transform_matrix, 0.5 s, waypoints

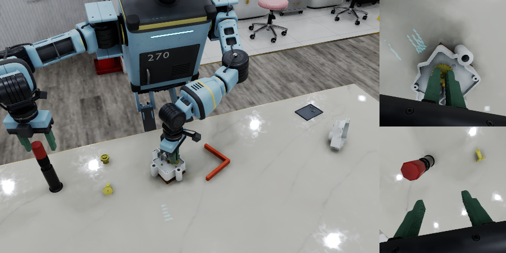R 475 -519 268, 0 0 -100, 29 96 0, 62. L 489 -108 74, -1 0 -100, 69 -72 -1, 10. Camera 1219 -308 910, -70 25 -67, 34 94 0
right matrix: -0.958 0.286 -0.003 0.475 0.286 0.958 0.001 -0.519 0.003 0.000 -1.000 0.268; gripper: 0.062
left matrix: 0.720 0.694 -0.007 0.489 0.694 -0.720 0.001 -0.108 -0.004 -0.006 -1.000 0.074; gripper: 0.010

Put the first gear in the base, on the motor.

right matrix: -0.958 0.285 -0.003 0.475 0.285 0.958 0.000 -0.519 0.003 0.000 -1.000 0.268
left matrix: 0.736 0.677 -0.008 0.488 0.677 -0.736 0.002 -0.108 -0.005 -0.007 -1.000 0.072; gripper: 0.025
